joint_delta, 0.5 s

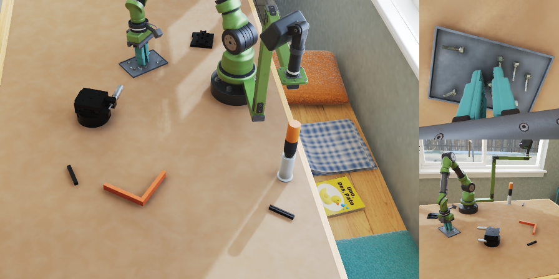R joints 54 32 26 116 -27 50 2, 304 -170 17, -7 13 -99, 57 82 7, 15. Camera 364 1585 1354, -13 -70 -70, -99 14 4

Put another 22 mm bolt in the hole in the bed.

R500501499500500499500485
